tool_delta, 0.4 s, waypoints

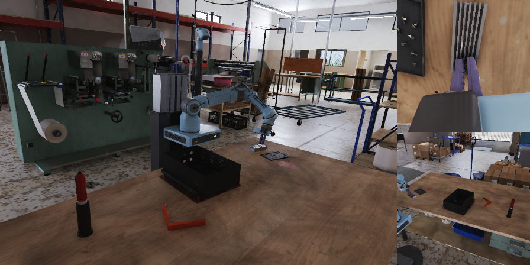R 440 513 1598, -27 90 -33, -76 0 65, 6. Base. Camera 559, 1 28 96, 100 -4 0

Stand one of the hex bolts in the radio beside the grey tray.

R496500499493500514498 B500500500
